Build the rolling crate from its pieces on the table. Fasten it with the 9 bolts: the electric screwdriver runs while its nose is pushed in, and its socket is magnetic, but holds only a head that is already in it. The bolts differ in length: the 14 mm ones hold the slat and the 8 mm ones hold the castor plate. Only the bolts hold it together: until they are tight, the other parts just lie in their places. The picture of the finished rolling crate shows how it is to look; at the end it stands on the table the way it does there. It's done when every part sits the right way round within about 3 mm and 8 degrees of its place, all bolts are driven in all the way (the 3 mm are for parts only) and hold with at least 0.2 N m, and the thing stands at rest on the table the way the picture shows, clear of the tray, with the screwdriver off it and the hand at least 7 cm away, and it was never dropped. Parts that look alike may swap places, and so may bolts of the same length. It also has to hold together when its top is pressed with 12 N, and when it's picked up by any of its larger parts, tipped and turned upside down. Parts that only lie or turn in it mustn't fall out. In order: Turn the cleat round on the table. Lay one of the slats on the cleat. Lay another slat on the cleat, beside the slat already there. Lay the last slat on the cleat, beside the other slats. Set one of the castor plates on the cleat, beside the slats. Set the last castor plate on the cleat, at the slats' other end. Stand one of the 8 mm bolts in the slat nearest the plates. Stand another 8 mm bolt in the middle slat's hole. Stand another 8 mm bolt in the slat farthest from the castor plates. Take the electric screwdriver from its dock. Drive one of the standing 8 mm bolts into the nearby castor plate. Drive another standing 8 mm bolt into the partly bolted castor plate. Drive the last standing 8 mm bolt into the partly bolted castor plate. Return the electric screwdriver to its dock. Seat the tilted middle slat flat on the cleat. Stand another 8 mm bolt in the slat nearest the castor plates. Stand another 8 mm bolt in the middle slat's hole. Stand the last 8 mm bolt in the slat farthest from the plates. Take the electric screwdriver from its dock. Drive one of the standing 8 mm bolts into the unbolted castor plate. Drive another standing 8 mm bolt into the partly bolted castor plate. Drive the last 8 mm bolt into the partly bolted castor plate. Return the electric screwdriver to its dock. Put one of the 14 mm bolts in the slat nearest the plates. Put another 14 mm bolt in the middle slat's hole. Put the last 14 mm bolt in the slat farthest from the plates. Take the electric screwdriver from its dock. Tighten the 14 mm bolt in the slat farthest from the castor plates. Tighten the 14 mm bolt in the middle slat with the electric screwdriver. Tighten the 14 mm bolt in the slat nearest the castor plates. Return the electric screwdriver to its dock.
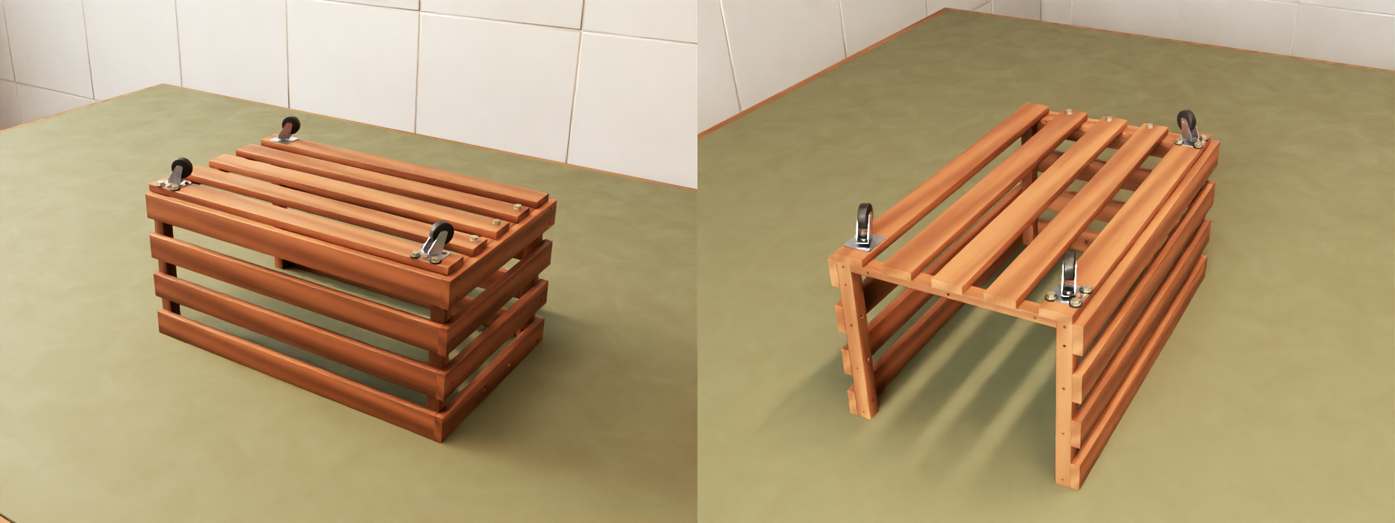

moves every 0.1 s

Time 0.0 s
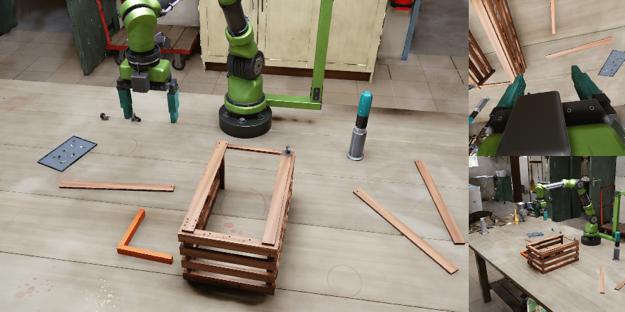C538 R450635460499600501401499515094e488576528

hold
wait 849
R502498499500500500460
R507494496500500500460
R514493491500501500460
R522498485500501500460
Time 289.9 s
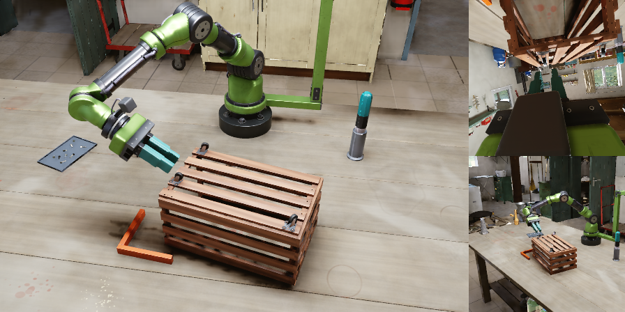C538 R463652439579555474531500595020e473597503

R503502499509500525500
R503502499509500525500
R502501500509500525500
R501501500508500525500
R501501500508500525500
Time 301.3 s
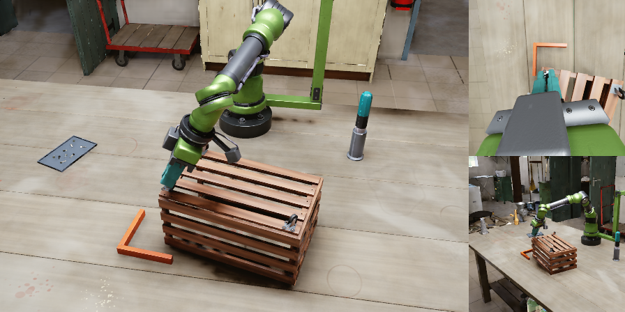C538 R460656429453588502503499600009e518594499

R500504500
hold
hold
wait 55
R501502500
R501504500
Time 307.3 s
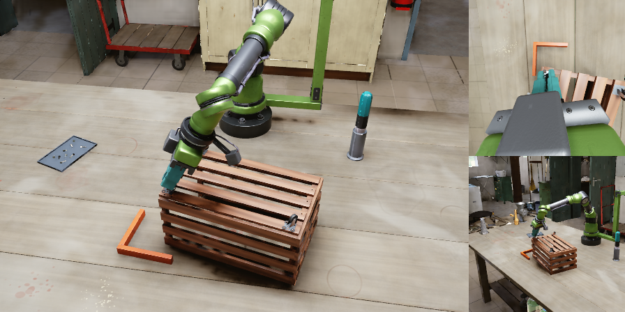C538 R461657429453588502502499600009e518595499

R501505499
hold
R500502500
R500502501
R500503500
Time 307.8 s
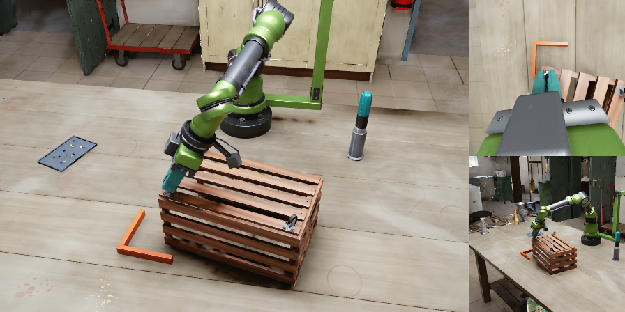C538 R461659429453588502503499600009e518595499

R500503500
hold
R500502501
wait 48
R500502501501500500508
hold
hold
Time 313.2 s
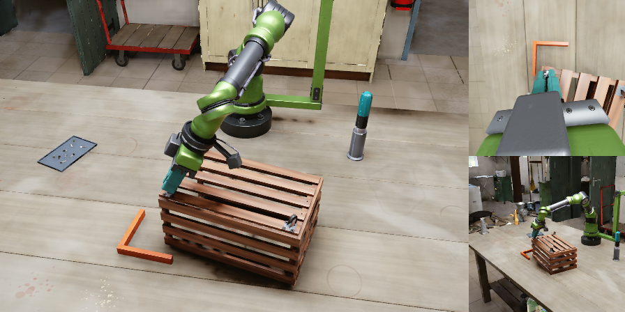C538 R461659429453588502502499600009e518595499

hold
hold
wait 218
R500499500
R501496500
R502492499
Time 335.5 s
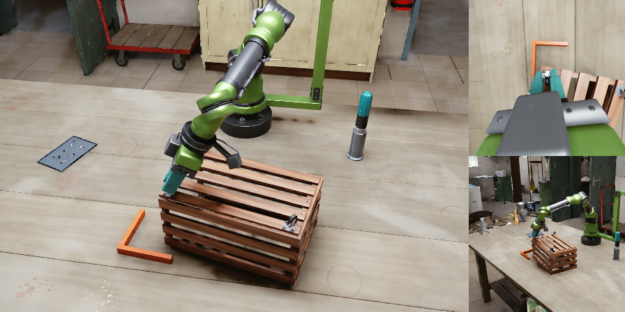C538 R461659429453588502502499600017e518595499

R504489499
R501487502
R494488508501498498500
R486490514502496496495
R477494520502495495500
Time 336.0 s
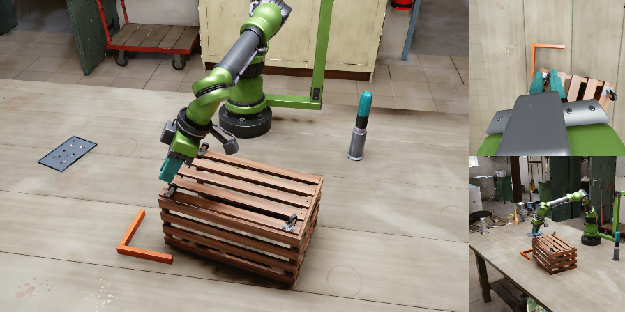C538 R458653433455589502499497600017e516591502

R470497526502494495500
R465500531503494495500
R462502533503493494500
R461503534502493494500
R461503535502494495500
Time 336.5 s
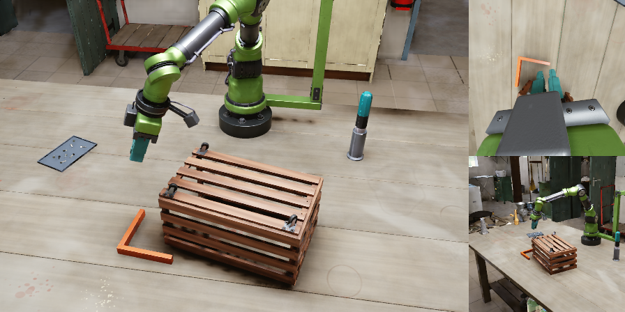C538 R441653447464593502487494599012e504584510

R463504534502494495500
R463505534502494495500
R463506536502495495500
R463507536502494496500
R462509534501494496500
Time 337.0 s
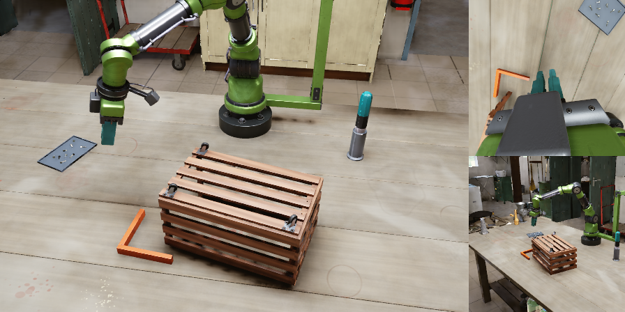C538 R418656469474597502474491596012e492581514

R462510534501494495500
R463511534501494495500
R463513534501494496500
R463515534501494496500
R463516533501494495500
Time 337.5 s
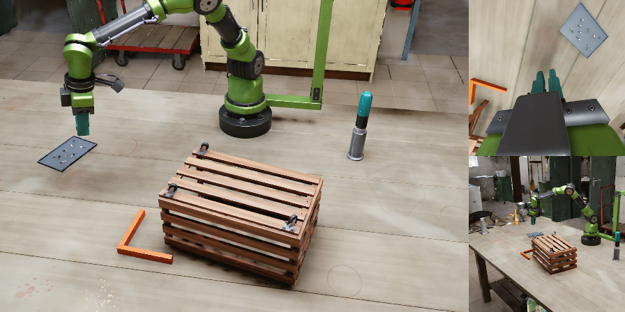C538 R397663487484599501463493592012e475586516

R463518533501494495500
R464521533501494496500
R465524532500494496500
R466526531500494496500
R470529530500493496500
